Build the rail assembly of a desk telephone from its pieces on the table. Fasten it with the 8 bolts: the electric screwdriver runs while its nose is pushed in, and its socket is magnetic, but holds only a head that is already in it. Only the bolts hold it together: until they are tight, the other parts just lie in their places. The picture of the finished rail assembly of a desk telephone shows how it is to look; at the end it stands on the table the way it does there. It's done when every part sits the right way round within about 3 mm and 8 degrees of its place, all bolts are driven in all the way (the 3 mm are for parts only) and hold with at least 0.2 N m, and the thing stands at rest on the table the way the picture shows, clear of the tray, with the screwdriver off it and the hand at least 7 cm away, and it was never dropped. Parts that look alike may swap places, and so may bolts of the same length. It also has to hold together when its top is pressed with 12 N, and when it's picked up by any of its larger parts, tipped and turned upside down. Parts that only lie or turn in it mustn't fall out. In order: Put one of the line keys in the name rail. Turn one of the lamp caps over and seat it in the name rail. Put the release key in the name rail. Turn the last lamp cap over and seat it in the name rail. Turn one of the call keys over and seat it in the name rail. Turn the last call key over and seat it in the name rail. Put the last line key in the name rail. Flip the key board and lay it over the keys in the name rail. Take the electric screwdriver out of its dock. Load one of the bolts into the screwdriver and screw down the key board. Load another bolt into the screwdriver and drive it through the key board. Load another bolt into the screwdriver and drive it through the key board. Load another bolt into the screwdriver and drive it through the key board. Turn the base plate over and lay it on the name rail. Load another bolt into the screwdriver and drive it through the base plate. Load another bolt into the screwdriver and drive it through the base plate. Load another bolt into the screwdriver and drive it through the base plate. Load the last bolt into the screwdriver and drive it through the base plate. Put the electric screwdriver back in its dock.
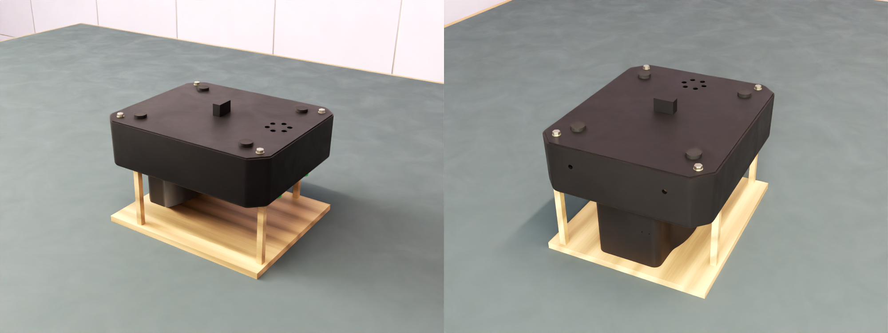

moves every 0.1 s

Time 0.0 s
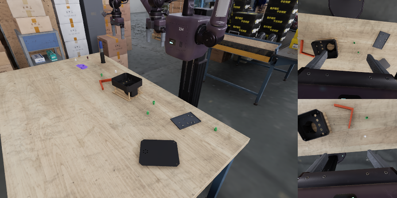C534 R445573564500600501437500577110e483504629 L508566496500600500564500423110e591486488

R502499500 L502500500
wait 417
L501499500
R501498500 L501497500
R501493500e499494498 L502494500e499494500
R502488500e499488498 L502489500e498488499
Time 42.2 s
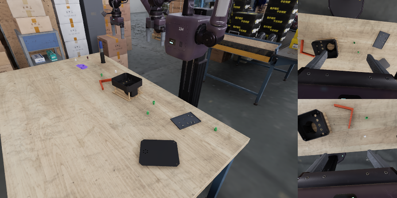C534 R445572564501600501437500577110e483503629 L508564496500600500563500423110e591485489

R502483500e499483499 L502484500e498483499
R502479500e499479499 L502479500e498480499
R502475500e499475498 L502475499e498476499
R501472500e498472498 L501472500e498472500
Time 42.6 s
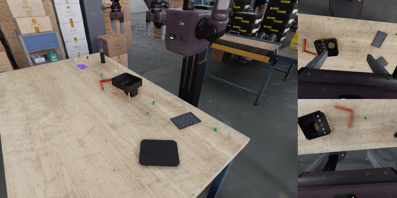C534 R445563564500600501437500577110e483494629 L508555496500600500563500423110e591476489

R501469500e498468499 L501469500e498467500
R502466500e497464500 L502467500e497462499
R502464500e495460501 L502465500e496457497
R502464500e492456502 L502464500e494452494
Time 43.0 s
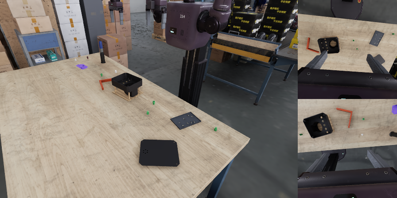C534 R445548565500600500437500577110e486481628 L508541496500600501564501423110e592466490

R502464499e488454504 L503463499e494446493
R502465499e485452506 L503463497e493441493
R502466500e481451508 L504464497e492436494
R502468501e477451510 L505465497e492433494
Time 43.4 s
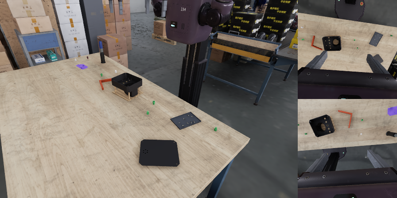C534 R445533564500600499437501577110e490469626 L507529496499600503567503426110e593458490

R502470500e470449513 L506458497e493425495
R502472500e460446517 L506446497e493414495
R502475501e452443521 L506439497e493406495
R502479502e447439520 L505433497e493401495
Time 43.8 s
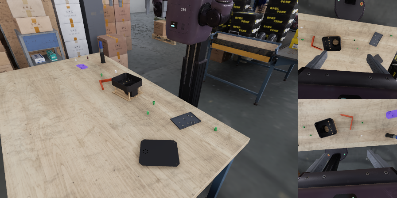C534 R445525564498600495436503577110e496466624 L508529496499600503567503426110e593458490

R502479501e446436519 L505431497e493398495
R502477501e446435519 L505430496e493397495
Re447435519 Le493397494
Re447435519 Le493397494
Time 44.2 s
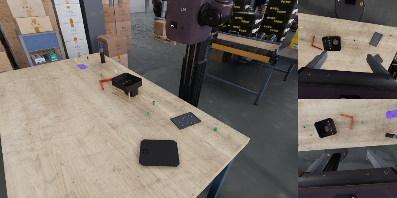C534 R444525564498600495437503577110e496466624 L507529496499600503567503426110e592458490

Re447435519 Le493397494
Re447435519 Le493397495
Re447435519 Le493397495
Re447435519 Le493397495
Re447435519 Le493397495
Re447435519 Le493397494
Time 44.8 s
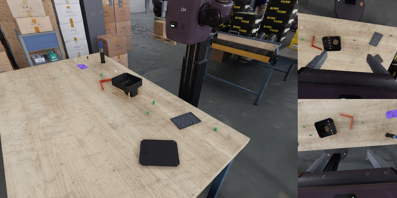C534 R445525564498600495437503577110e496466624 L507529496499600503567503426110e593458490

Re447435519 Le493397494
Re447435519 Le493397494
Re447435519 Le493397494
Re447435519 Le493397494
Re447435519 Le493397494
Re447435519 Le493397494
Re447435519 Le493397494
Re447435519 Le493397494
Re447435519 Le493397494
Re447435519 Le493397494
Re447435519 Le493397494
Re447435519 Le493397494
Re447435519 Le493397494 B500498500
Re447435519 Le493397494 B501494500
R502477502e447435519 Le493397494 B501488500
Re447435519 Le493397494 B502482500
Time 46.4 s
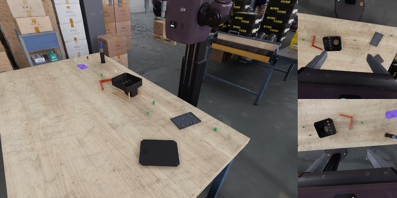C534 R443525565498600496437502577110e494466626 L506529498499600503567503426110e591458492

Re447435519 Le493397494 B503476500
Re447435519 Le493397495 B503471500
Re447435519 L503430499e493397495 B504466500
Re447435519 Le493397495 B504461499
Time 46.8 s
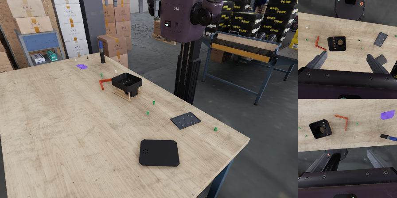C534 R434525574498600495437502577110e485466635 L497529507499600503567503426110e582458500

Re447435519 Le493397495 B505457499
Re447435519 Le493397495 B505453500
Re447435519 Le493397495 B505449500
Re447435519 Le493397495 B506446500
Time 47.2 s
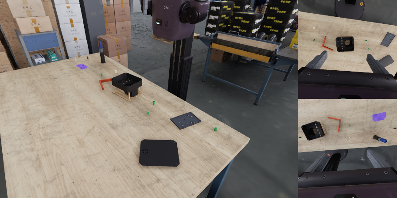C534 R419525589498600496437502577110e470466650 L482529522499600503567503426110e567458515

Re447435519 Le493397495 B506443500
Re447435519 Le493397495 B506442500
Re447435519 Le493397495 B506441499
Re447435519 Le493397495 B507440499
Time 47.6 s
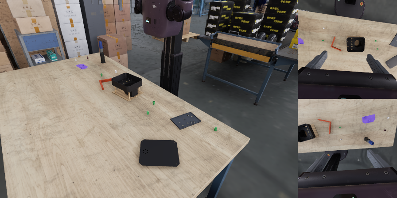C534 R400525608498600495437503577110e452466668 L463529540499600503567503426110e548458533

Re447435519 Le493397494 B507439500
Re447435519 Le493397494 B507440500
Re447435519 Le493397494 B506441500
Re447435519 Le493397494 B506443499
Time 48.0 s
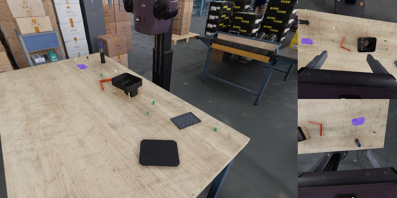C534 R381525627498600495437503577110e432466687 L443529559499600503567503425110e529458552

Re447435519 Le493397494 B506445499
Re447435519 Le493397494 B506448500
Re447435519 Le492397495 B505450500
Re447435519 Le492397495 B505454500
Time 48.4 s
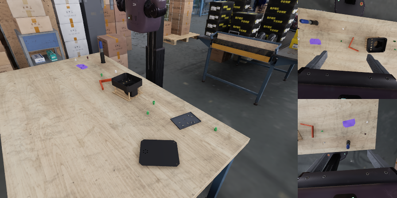C534 R364525644498600495437503578110e416466704 L426529576499600503567503425110e512458569

Re447435519 Le492397495 B505459500
Re447435520 Le492397495 B504464500
Re447435520 Le492397495 B503468500
Re446435520 Le492397495 B503474500
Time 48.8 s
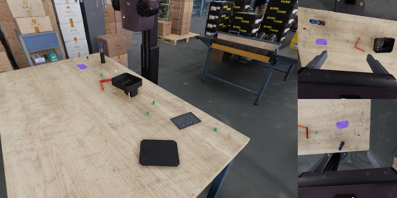C534 R352525656499600495437503577110e404466716 L414529588499600503567503425110e500458581

Re446435520 Le491397495 B502479499
Re446436520 Le491397495 B501485499
Re446436520 Le491397495 B501491500
Re446436520 Le491397495
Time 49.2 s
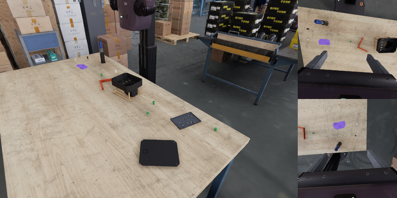C534 R347525661498600495437503578110e399466721 L409529593499600503566503425110e495458586

Re446436520 Le491397495
Re446436520 Le491397495
Re446436520 Le491397495
Re446436520 Le491397495
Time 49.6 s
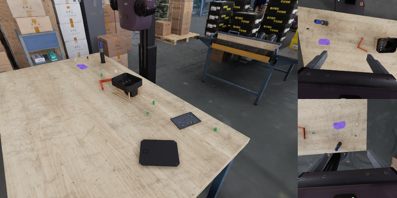C534 R347525661498600496437502578110e399466721 L410529593499600503566503425110e494458586

Re447435520 Le492397495
Re447435519 Le493397494
Re447435519 Le493397494
Re447435519 Le493397494
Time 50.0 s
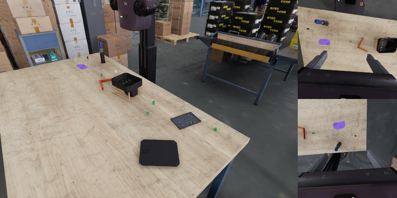C534 R347525661498600495437503578110e399466721 L409529593499600503566503425110e494458586

Re447435519 Le493397494
R502499500500500500500 L502500500500500500500
hold
hold
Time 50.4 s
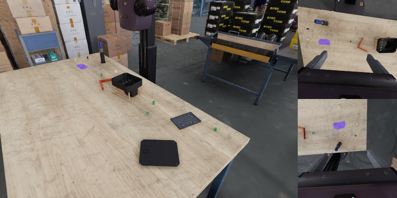C534 R347525661499600495437503578110e399466721 L409529593499600503566503425110e494458586

hold
hold
hold
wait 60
L500501499
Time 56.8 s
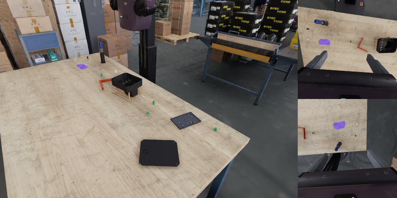C534 R347525661499600495437503578110e399466721 L409529593499600503566503425110e494458586

L497505497500499501500
L493510495501498501500
L490515493502497501500
L487520491501496501500e481508482
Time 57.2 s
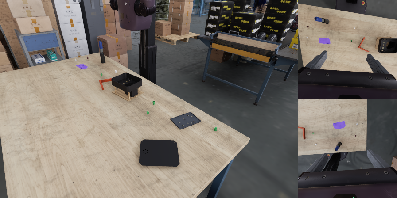C534 R347525661498600495437503578110e399466721 L406534591498600504569505427110e491459583

L485525490501495502500
L483529489502494502500e477513477
L483534488502493502500
L483539487501492502500e473520475
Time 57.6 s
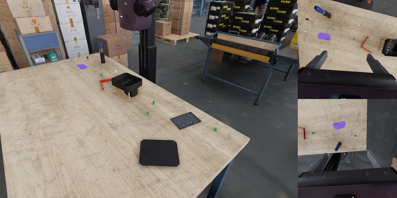C534 R347525661499600495437503578110e399466721 L398547586495600507575508434110e481465573

L485543487501491501500e472525473
L486547487501491501500e473529473
L488551487501490501500e474532473
L491554488501490500500e475535475
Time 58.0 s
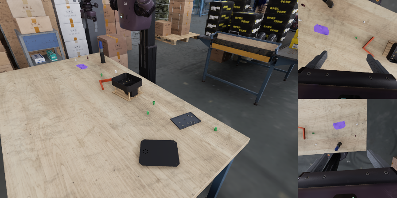C534 R347525661499600495437503578110e399466721 L391568580494600508584509446110e469477561

L495555490500490500500e477538477
L499556491499489500500e480540478
L503557492499489500500e483541480
L506555494499490499500e485542483
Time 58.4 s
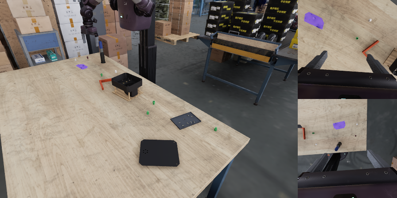C534 R347525661499600495437503578110e399466721 L389594576494600506591508460110e460494551

L509552496499491498500e487541486
L512549497498491498500e490539489
L514546498498492498500e493537491
L514541499498493498500e496534493
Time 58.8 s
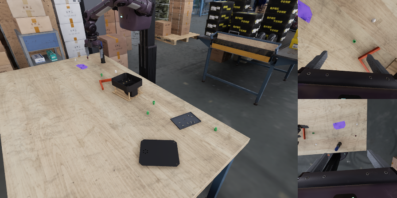C534 R347525661499600495437503578110e399466721 L394616575497600503596504473110e456512546

L515535499498494498500e497530495
L514529500498495499500
L512523501498496499500e499520498
L510516501499498499500
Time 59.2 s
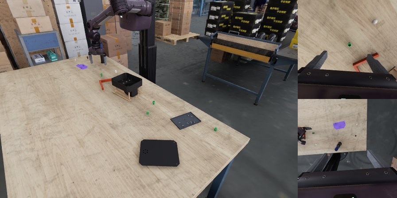C534 R347525661498600495437503578110e399466721 L399630575499600500598501480110e455523544

L506510500499499499500
L503504500
hold
hold
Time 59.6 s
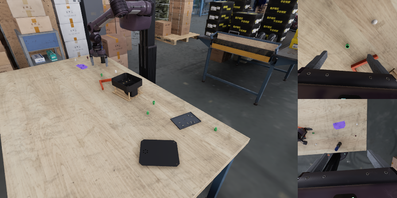C534 R347525661499600495437503578110e399466721 L400633575500600499598499481110e455525544

hold
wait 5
R501499501
R499499503499501501500
R495499507498503501500
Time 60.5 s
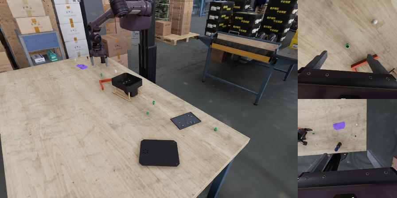C534 R346525662498600494438503578110e399466722 L400633575500600500598500481110e455525544

R491499513497505501500
R487499518496507501500
R483500523494509501500
R480503529493511502500
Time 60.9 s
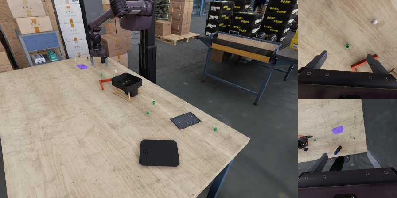C534 R339525671495599487448509585110e398470728 L400633575500600500598500481110e455524544

R478507533493512501500e499514522
R477511536493513500500
R477516538492514500500
R478523539492515499500e496528526
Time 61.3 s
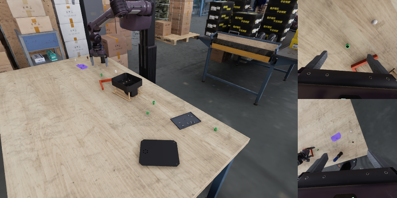C534 R327532687492597476466520592110e397479740 L400633575500600500598500481110e455524544

R478531539492515498500
R480539536492515497500
R483548531493514495500
R486555524494512494500
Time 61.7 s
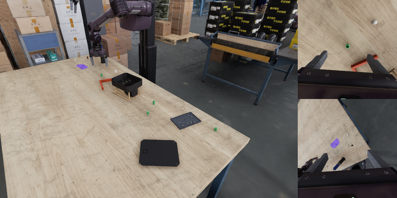C534 R318551702493594466489533594110e395494751 L400633575500600499598500481110e455525544

R489561515495511493500e484542513
R493565505496509492500e480546509
R496567496497507492500e478545503
R499567487499505492500e477542497
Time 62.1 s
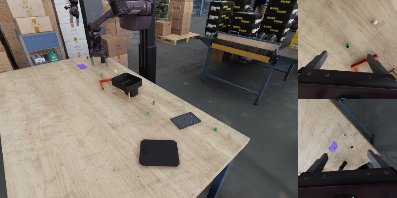C534 R314581703500592461505539592110e387513755 L400633575500600499598500481110e455524544

R502565479501503493500e475541490
R504561472503500494500
R506557468504498494500
R507551466506497496500e473530476
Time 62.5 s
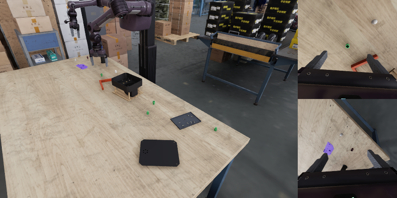C534 R316608691510593465508534594110e376529750 L400633575500600500598500481110e455525544

R507545466507496498500e474523474 Le500503500
R506538467508495499500e475518471
R504530467508493501500
R503525471509493503500e478510469
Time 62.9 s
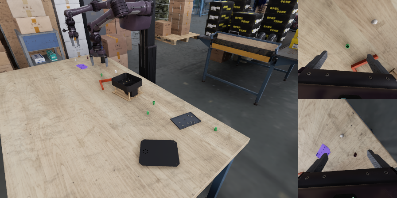C534 R317625676513597478500522598110e366538738 L400633575500600499598500481110e456526543

R502521477509494504500e481503470
R498515480508494505500e483501471
R497512483508494505500
R496507486508495505500e487500475
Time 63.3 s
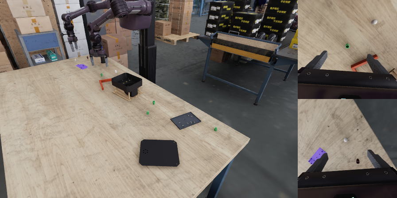C534 R316632667508599492490509599110e359539726 L400633575500600500598499481110e455525544

R496504489507496505500
R495501491505496505500e492497482 L502499500
R497501494504497504500
R498500496503498503500
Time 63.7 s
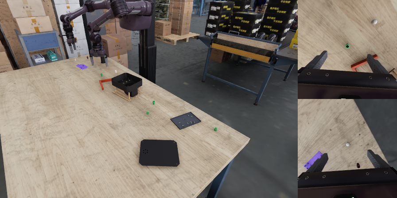C534 R314633664501600500484500599110e356538719 L401633575500600500598500481110e455526543

hold
R500499500
R501499500
hold
hold
